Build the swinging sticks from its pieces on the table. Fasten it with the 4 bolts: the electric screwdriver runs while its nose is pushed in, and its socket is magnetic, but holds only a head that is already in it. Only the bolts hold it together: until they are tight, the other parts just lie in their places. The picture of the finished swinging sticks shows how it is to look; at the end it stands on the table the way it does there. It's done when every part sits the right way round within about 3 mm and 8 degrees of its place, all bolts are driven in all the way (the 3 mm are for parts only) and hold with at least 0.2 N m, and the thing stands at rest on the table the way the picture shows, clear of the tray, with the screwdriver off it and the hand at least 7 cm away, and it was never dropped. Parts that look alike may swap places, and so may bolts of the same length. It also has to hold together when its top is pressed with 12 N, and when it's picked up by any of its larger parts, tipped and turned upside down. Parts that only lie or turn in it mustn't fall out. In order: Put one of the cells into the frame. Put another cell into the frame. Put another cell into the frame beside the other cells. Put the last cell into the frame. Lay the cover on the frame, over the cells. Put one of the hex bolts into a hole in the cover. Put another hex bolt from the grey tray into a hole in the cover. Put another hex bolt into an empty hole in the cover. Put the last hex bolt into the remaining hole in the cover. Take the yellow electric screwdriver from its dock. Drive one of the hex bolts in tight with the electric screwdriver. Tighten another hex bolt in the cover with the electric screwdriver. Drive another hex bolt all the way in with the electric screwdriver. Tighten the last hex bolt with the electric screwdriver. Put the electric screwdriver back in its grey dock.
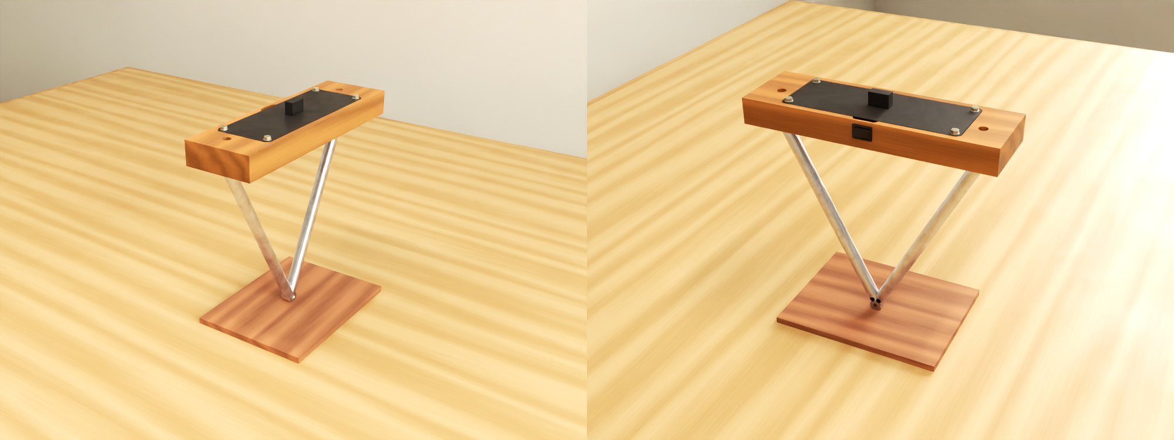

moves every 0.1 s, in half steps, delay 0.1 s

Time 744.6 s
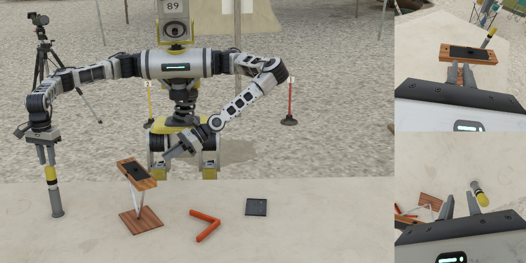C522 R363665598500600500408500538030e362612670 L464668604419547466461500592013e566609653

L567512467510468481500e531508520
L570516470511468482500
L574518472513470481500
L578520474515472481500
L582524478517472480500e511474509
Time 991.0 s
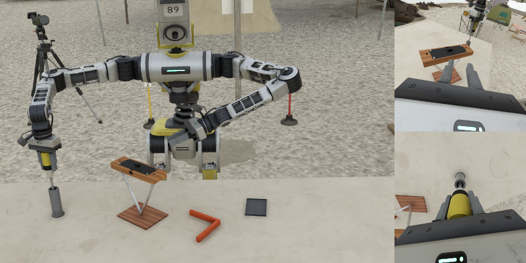C522 R354684622500600501407500538038e347618693 L463664632408531475474501597031e578618662

R498550501
R498536501
R500522500
R502516499
R502510499
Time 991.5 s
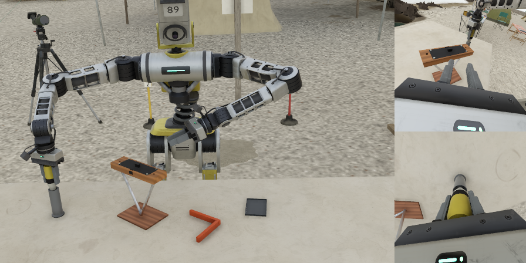C522 R354696623501600501407500538038e348622692 L463664632408531475474501597031e578618662

R499506498
hold
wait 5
R499502498498500501514
hold
R499502498
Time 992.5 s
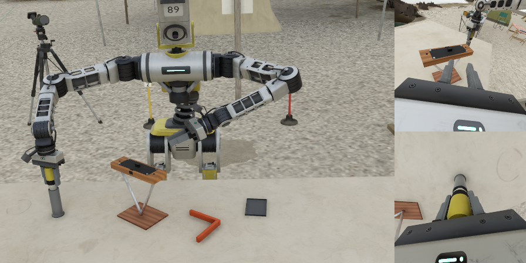C522 R354698623500600501407500538049e348623691 L463664632408531475474501597031e578618662

hold
R500496500
R500486500
R500468500
R500442500
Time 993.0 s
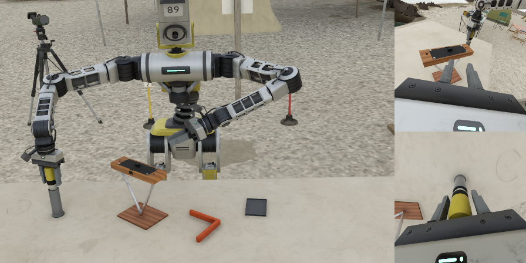C522 R354696623500600500407500538052e348622692 L463664632408531475474501597031e578618662

R498422501
R500414500
R500422500
R500442497
R499466498
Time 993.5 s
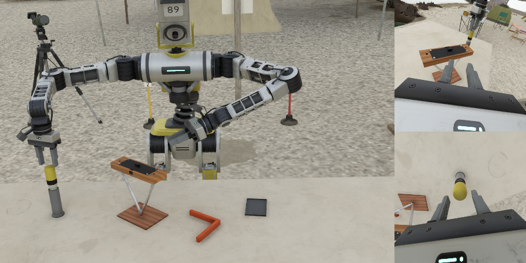C522 R354676623500600500407500538052e346617694 L463664632408531475474501597031e578618662

R500486500
R500496500
hold
hold
hold
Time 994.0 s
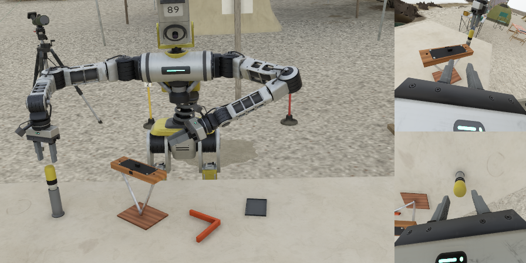C522 R353673622500600500407500538052e346616694 L463664632408531475474501597031e578618662

hold
hold
hold
hold
hold
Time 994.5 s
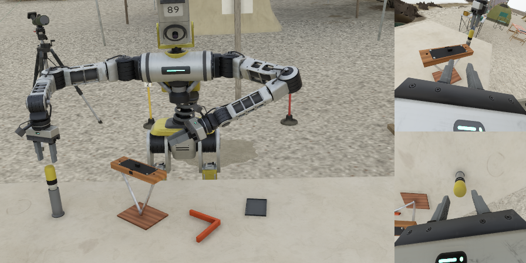C522 R353673622500600500407500538052e346616694 L463664632408531475474501597031e578618662

done
